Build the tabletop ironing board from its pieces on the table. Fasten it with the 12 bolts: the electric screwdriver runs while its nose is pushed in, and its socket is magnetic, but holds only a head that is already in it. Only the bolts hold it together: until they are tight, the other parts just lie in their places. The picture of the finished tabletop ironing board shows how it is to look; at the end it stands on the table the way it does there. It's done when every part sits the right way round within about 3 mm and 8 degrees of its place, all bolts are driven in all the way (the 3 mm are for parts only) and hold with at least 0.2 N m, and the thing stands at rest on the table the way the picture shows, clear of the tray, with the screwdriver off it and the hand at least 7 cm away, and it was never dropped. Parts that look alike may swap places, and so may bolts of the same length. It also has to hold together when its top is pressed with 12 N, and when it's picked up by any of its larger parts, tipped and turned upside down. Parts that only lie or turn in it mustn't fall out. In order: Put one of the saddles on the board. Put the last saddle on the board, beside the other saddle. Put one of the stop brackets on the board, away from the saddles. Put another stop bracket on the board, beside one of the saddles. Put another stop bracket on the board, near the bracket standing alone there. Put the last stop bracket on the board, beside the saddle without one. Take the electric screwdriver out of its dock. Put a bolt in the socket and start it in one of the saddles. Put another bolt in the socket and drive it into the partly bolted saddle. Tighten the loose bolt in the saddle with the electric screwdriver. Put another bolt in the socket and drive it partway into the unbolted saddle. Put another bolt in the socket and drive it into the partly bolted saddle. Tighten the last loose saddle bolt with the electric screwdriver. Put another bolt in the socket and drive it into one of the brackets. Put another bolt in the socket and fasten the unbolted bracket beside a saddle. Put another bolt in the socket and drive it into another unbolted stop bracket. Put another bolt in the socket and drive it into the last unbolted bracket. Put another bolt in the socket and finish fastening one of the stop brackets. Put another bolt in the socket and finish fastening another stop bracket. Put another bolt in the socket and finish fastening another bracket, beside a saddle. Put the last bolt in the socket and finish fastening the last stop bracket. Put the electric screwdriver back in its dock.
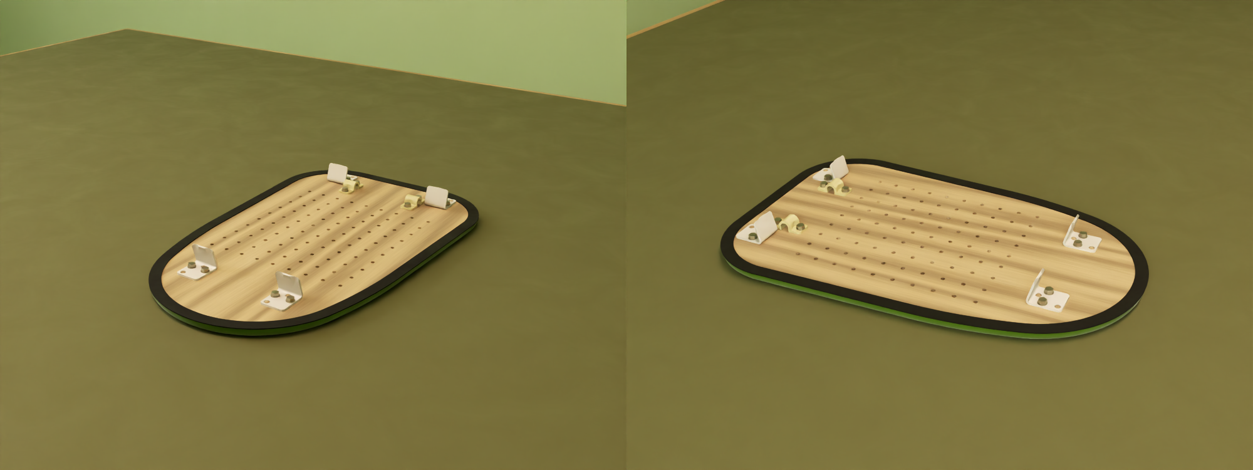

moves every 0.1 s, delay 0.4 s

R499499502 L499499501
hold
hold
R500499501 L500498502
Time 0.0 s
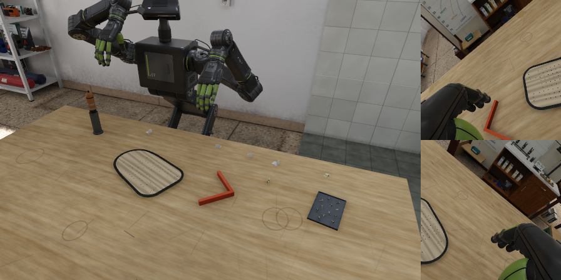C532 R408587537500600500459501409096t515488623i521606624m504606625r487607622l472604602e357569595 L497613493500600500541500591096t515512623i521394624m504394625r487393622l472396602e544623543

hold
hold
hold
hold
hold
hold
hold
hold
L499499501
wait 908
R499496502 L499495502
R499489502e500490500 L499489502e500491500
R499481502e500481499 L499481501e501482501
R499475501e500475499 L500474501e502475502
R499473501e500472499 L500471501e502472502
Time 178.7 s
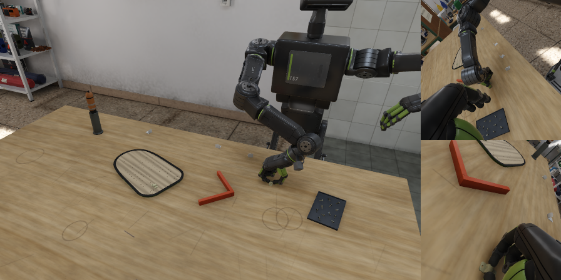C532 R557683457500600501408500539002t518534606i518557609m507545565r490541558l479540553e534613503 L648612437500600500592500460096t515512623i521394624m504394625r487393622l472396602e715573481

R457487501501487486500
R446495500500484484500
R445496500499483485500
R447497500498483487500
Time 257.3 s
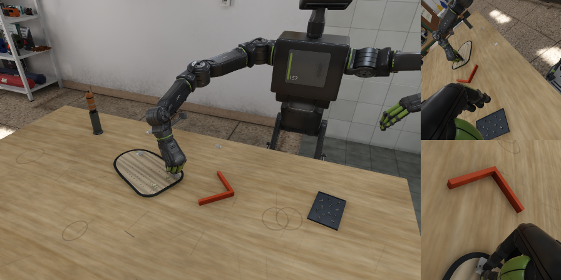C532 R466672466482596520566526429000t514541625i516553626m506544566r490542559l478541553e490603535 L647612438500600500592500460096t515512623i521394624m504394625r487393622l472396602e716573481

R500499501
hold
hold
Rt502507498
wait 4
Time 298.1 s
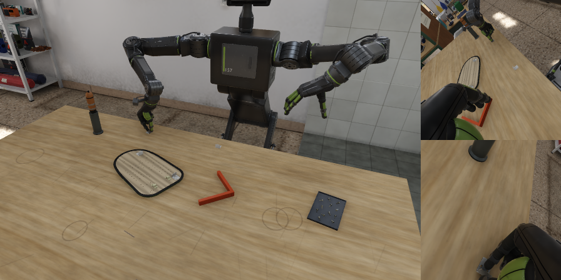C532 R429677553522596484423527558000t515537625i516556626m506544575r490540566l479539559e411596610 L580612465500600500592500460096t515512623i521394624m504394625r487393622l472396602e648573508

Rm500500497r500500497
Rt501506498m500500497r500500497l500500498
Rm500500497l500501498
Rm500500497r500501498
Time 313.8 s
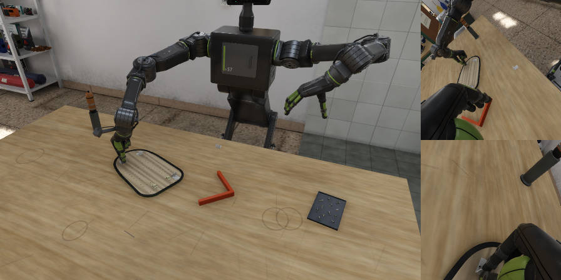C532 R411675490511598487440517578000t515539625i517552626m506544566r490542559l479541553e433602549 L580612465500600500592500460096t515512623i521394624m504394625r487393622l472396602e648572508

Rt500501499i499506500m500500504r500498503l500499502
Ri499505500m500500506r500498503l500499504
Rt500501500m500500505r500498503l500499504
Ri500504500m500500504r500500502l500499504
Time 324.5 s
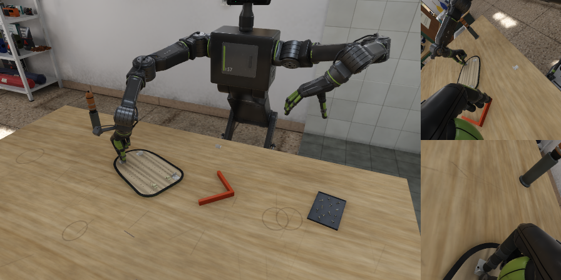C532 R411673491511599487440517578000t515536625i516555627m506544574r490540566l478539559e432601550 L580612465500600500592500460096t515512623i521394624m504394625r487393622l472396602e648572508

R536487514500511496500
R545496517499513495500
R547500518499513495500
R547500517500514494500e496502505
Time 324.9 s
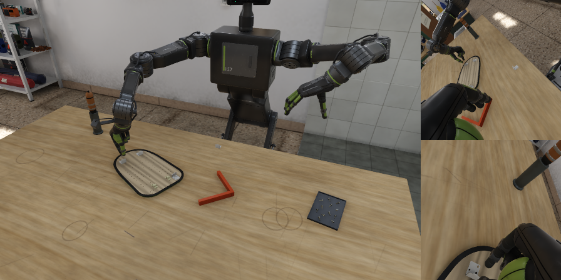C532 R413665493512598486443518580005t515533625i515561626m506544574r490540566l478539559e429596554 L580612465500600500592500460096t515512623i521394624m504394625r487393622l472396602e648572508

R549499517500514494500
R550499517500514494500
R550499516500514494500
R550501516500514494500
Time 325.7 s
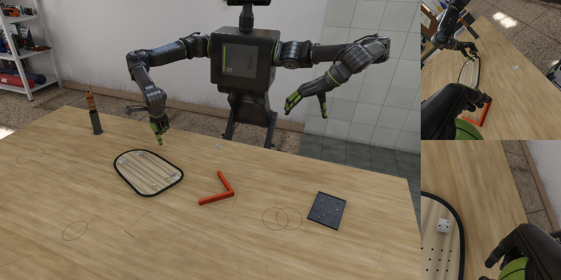C532 R454662504518596478481526595005t515533625i515561626m506544574r490540566l478539559e425599559 L580612465500600500592500460096t515512623i521394624m504394625r487393622l472396602e648573508

R549501516499514494500
R548500515499514494500t500501500i500499500
R549501515499514494500e507507492
R550502515499513494500
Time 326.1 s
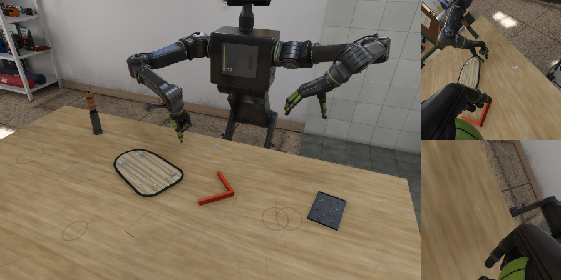C532 R476663510521594473503527596005t515533625i515561626m506544574r490540566l478539559e426603558 L580612465500600500592500460096t515512623i521394624m504394625r487393622l472396602e648573508

R547504515499512494500
R536508512500510495500
R517515507500506497500
R503515503
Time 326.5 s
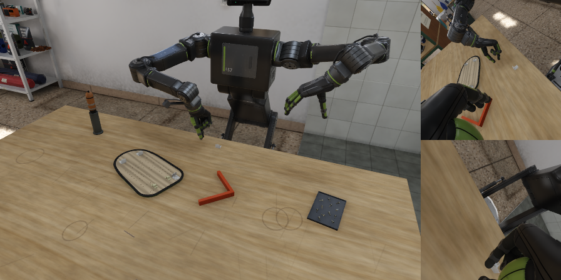C532 R497664515521592467525528593004t515533625i515560626m506544574r490540566l478539559e429607554 L580613465500600500592500460096t515512623i521394624m504394625r487393622l472396602e648574508

hold
R499501501
hold
hold
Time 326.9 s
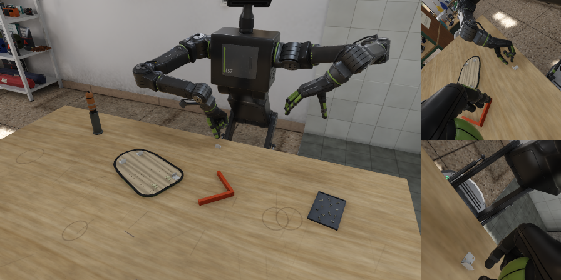C532 R509669518521591464537527589003t515533625i515560626m506544574r490540566l478539559e432612553 L580612465500600500592500460096t515512623i521394624m504394625r487393622l472396602e648573508

hold
hold
hold
hold
hold
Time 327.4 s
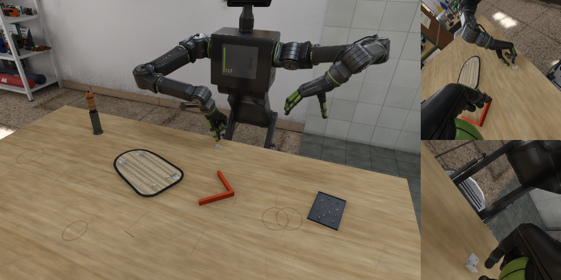C532 R509670518522591464537527589003t515533625i515560626m506544574r490540566l478539559e432612553 L580612465500600500592500460096t515512623i521394624m504394625r487393622l472396602e648573508

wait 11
R499502502
R497509503
R496513503
R497513503
R499510501
R501508500
R502505499
R501502500
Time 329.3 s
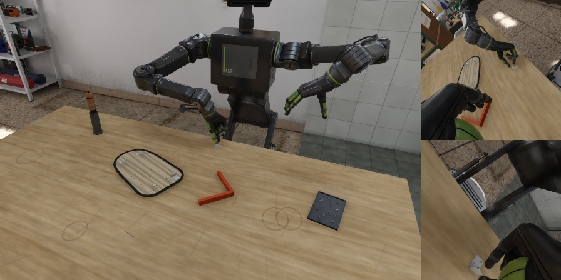C532 R508674519522591464537527589003t515533625i515560626m506544574r490540566l478539559e431614555 L580612465500600500592500460096t515512623i521394624m504394625r487393622l472396602e648573508

hold
Rt500505500i501494500
hold
R499499501t500506500i501493500
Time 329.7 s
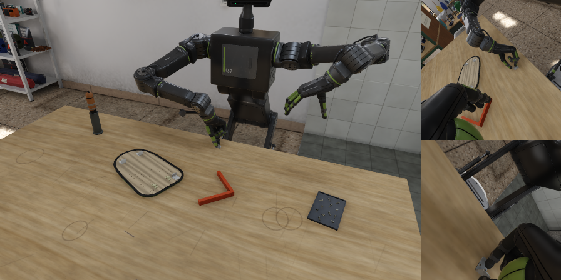C532 R509677519522591464537527589003t515533625i515560626m506544574r490540566l478539559e432616554 L580612465500600500592500460096t515512623i521394624m504394625r487393622l472396602e648573508

Rt500505500i501494499
hold
Rt500505498i501493498m500500499r500501499
Rt500507497i501493498m500500497r500500497l501500498
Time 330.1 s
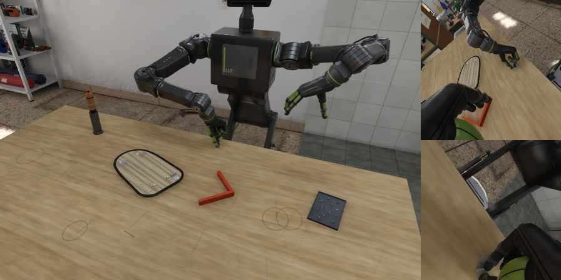C532 R509677519522591464537527589000t515538625i516555626m506544574r490540566l478539559e432616554 L580612465500600500592500460096t515512623i521394624m504394625r487393622l472396602e648573508

Rt500507497i501492497
Rm500500497r500500497l501500497
Rt501507498i501493498m500500497r500500497
Rm500500497r500500497l500500498
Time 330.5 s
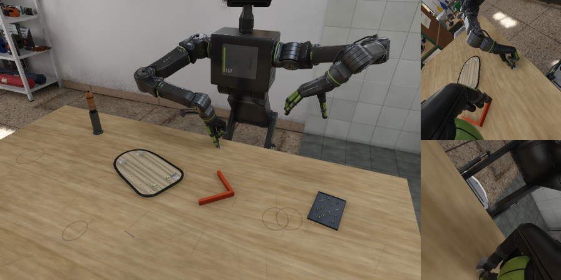C532 R509677519522591464537527589000t515540625i517552626m506544573r490540565l478539559e432616554 L580612465500600500592500460096t515512623i521394624m504394625r487393622l472396602e648573508

Rm500500497r500501498l500501498
Rm500500497r500501498
Rl500501499
Rr500501499
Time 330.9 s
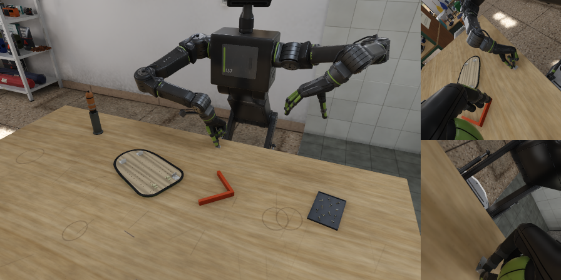C532 R509677519522591464537527589000t515540624i517552626m506544569r490540561l479539556e432616554 L580612465500600500592500460096t515512623i521394624m504394625r487393622l472396602e648573508

hold
hold
hold
Ri501494498
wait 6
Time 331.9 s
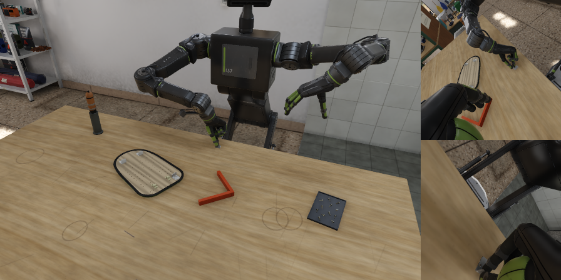C532 R509677519522591464537527589000t515540624i517552626m506544566r490541559l479541554e432616554 L580612465500600500592500460096t515512623i521394624m504394625r487393622l472396602e648573508

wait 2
R500494501
R500486500
R499477499500501500500
R496471498500503500500
R488476486500513502500
R479486472501523503500
R474495463501529503500
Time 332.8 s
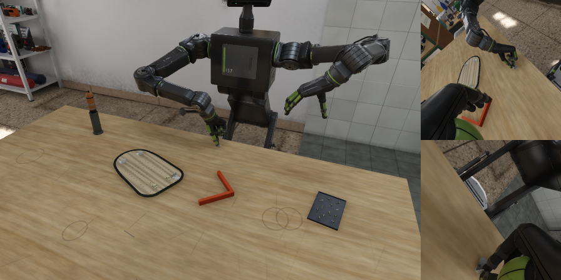C532 R509673518522591464537527589000t515540624i517552626m506544566r490541559l479541554e431613554 L580612465500600500592500460096t515512623i521394624m504394625r487393622l472396602e648573508

R474498459501530503500t502507498
R474500459500530503500
R474500460500530503500
R472499462500531503500t501507498
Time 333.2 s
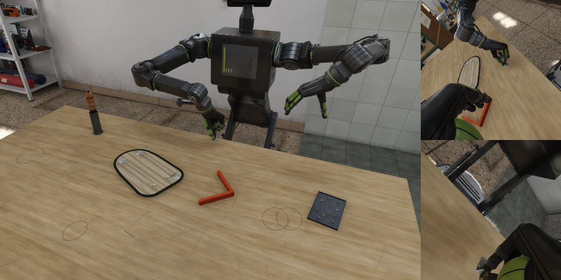C532 R502665510510592461556527578000t515540624i517552626m506544566r490541559l479541554e429609555 L580612465500600500592500460096t515512623i521394624m504394625r487393622l472396602e648573508

R470498462499531502500
R469498464499530501500
R469499465498530501500
R471499465498530501500e506493492
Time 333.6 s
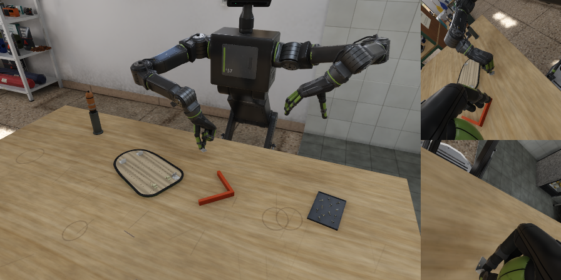C532 R489666492488592463584529546000t516540624i517552626m506544566r490541559l479541554e430607553 L580612465500600500592500460096t515512623i521394624m504394625r487393622l472396602e648573508

R472499464498529501500
R471499464497529501500
R469500464497529500500
R467499464496530500500
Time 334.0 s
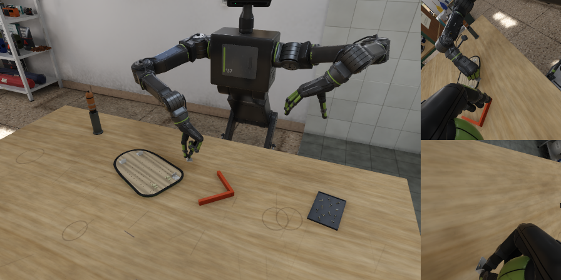C532 R475666477471592472595531504000t515540624i517552626m506544566r490541559l479541554e432605551 L580612465500600500592500460096t515512623i521394624m504394625r487393622l472396602e648573508

R468498465495529500500
R469503468495527500500
R471509472496524499500
R481515483497515500500
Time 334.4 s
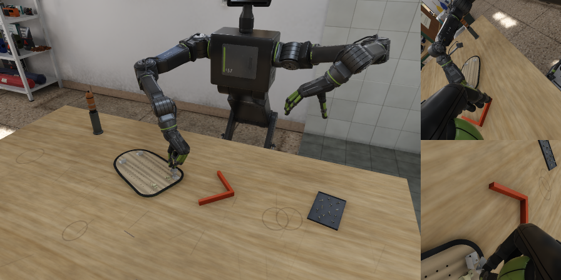C532 R461666462461591485587531462000t515540624i517552626m506544566r490541559l479541554e437604546 L580612465500600500592500460096t515512623i521394624m504394625r487393622l472396602e648573508

R492517494
R498512500
hold
hold
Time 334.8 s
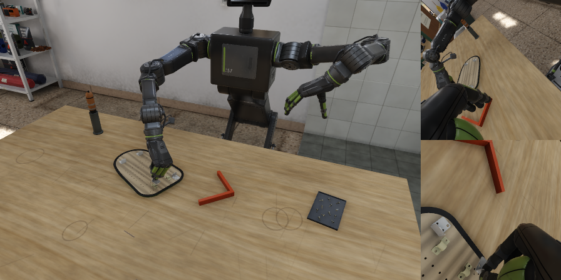C532 R448668449459591496567527431000t515540624i517552626m506544566r490541559l479541554e445606539 L580612465500600500592500460096t515512623i521394624m504394625r487393622l472396602e648573508

hold
hold
hold
hold
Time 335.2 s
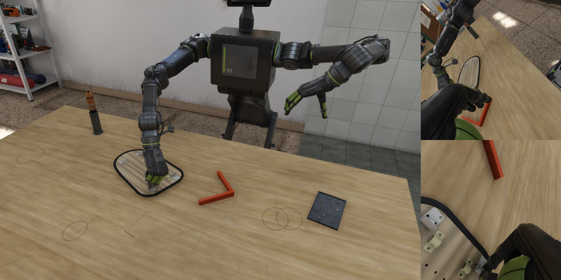C532 R447673448458591496565527429000t515540624i517552626m506544566r490541559l479541554e446608539 L580612465500600500592500460096t515512623i521394624m504394625r487393622l472396602e648573508

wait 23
Rt501507498
hold
hold
hold
hold
hold
hold
hold
hold
hold
hold
hold
hold
hold
hold
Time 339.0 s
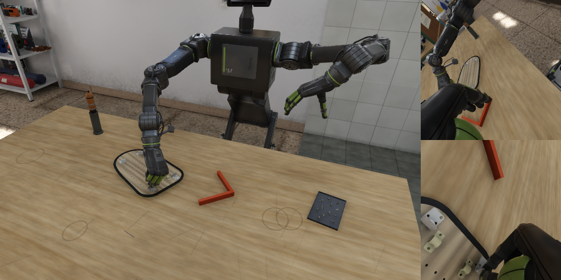C532 R447673448458590495566527429000t516541624i517552626m506544566r490541559l479541554e446608539 L580612465500600500592500460096t515512623i521394624m504394625r487393622l472396602e648573508

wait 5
R499500502499500499500
R498502502495503496500
R496504503491505493500
R496503503493503494500
R498503503
R500501501
R499501501
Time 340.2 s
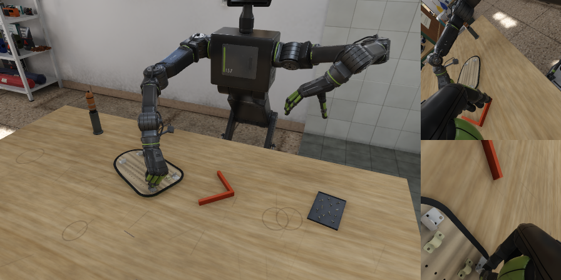C532 R447673448461592492564521426000t516541624i517552626m506544566r490541559l479541554e442609543 L580612465500600500592500460096t515512623i521394624m504394625r487393622l472396602e648573508

hold
hold
hold
R500500502
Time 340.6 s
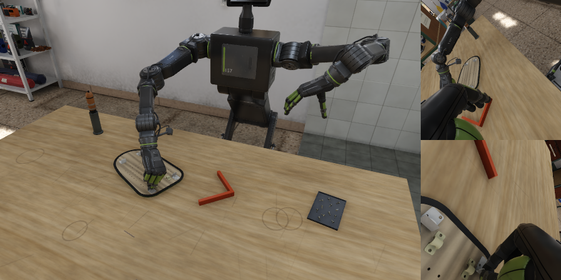C532 R446675448464593489564516425000t516541624i517552626m506544566r490541559l479541554e441611544 L580612465500600500592500460096t515512623i521394624m504394625r487393622l472396602e648573508

hold
R499499502
R498499501
R499500501
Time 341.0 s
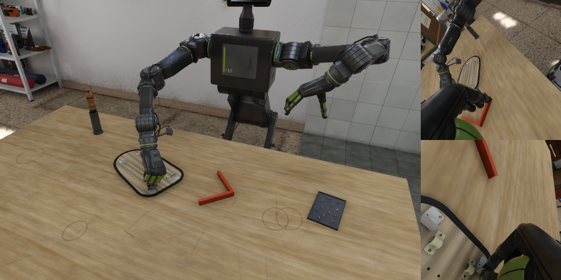C532 R446675448464593489564516425000t516541624i517552626m506544566r490541559l479541554e441611544 L580612465500600500592500460096t515512623i521394624m504394625r487393622l472396602e648573508

R500500501
hold
hold
hold
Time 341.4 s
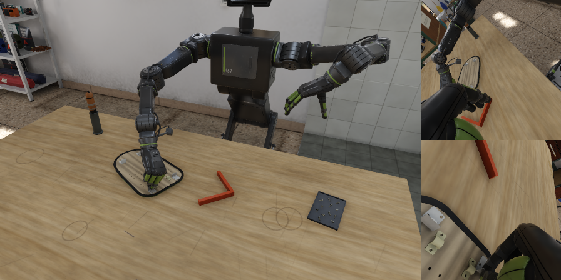C532 R446675448464593489564516425000t516541624i517552626m506544566r490541559l479541554e441611544 L580612465500600500592500460096t515512623i521394624m504394625r487393622l472396602e648573508

hold
hold
hold
hold
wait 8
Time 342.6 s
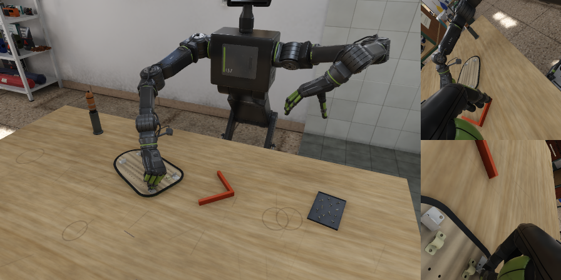C532 R446675448464593489564516425000t516541624i517552626m506544566r490541559l479541554e441611544 L580612465500600500592500460096t515512623i521394624m504394625r487393622l472396602e648573508

hold
hold
hold
hold
hold
hold
Rt500507498
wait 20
Rt501507498
hold
hold
hold
hold
hold
hold
Rt501506498
Rt500503499i500497499
Rt500499500i500501500
Rt500498500i500502500
Rt500496500i500504500
Rt500496500i499504500
Ri499504500m500500501r500500501l500500501
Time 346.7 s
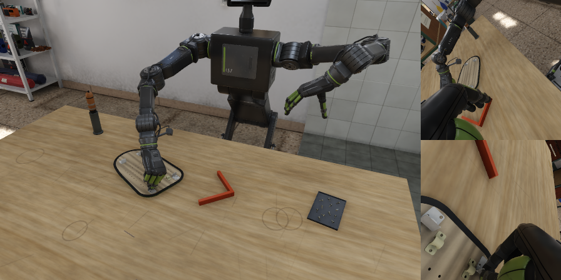C532 R446675448464593489564516425000t515540625i516553626m506544566r490541559l479541554e441611544 L580612465500600500592500460096t515512623i521394624m504394625r487393622l472396602e648573508

Rt500499500m500499503r500499503l500499502
Ri500501500m500498504r500498503l500499504
Rm500498504r500498503l501498503
R499498501m500499503r500500502l501499503
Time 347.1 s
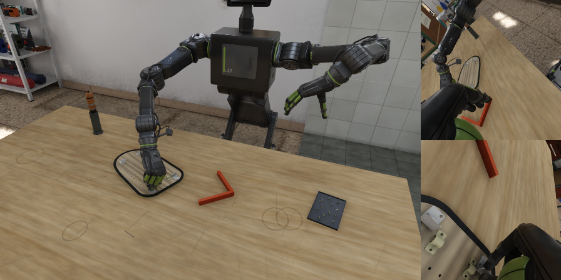C532 R446676448464593489564516425000t515536625i516557626m506544566r490541560l478541554e441611544 L580612465500600500592500460096t515512623i521394624m504394625r487393622l472396602e648573508

R500497500m500500502r500500502l500500502
R501496500m500501502
Rr500500502l500500501
hold
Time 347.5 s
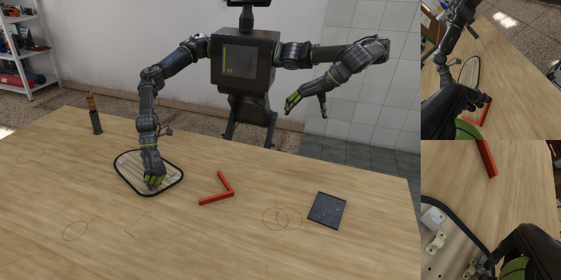C532 R446675448464593489564516425000t515536625i516558626m507542571r490539563l479539558e441611544 L580612465500600500592500460096t515512623i521394624m504394625r487393622l472396602e648573508

Rm500501501
hold
hold
hold
hold
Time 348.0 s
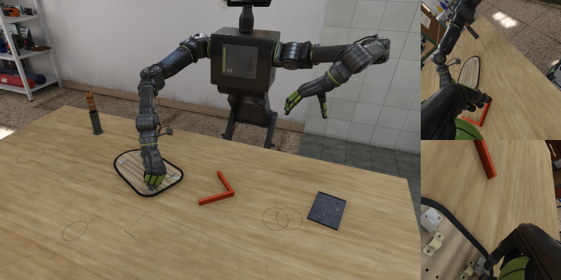C532 R446675448464593489564516425000t515536625i516558626m507543574r490540566l479539560e441610544 L580612465500600500592500460096t515512623i521394624m504394625r487393622l472396602e648573508

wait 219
R500496501
R501493500t500499500i500501500
R501491499
R502490499t500496500i500504500
R501484500t500497500
R501479501
R500480501
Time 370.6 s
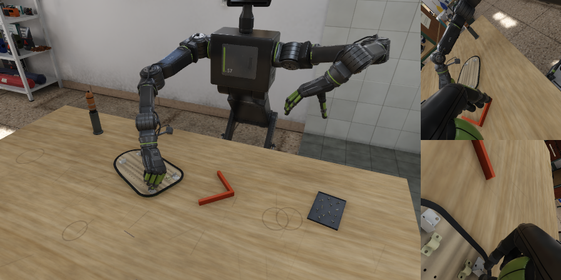C532 R446673448464593489564516425000t515535625i516558626m507543574r490540566l479539560e441610543 L580612465500600500592500460096t515512623i521394624m504394625r487393622l472396602e648573508

R500484501i499500500
R501491501
R500496501
hold
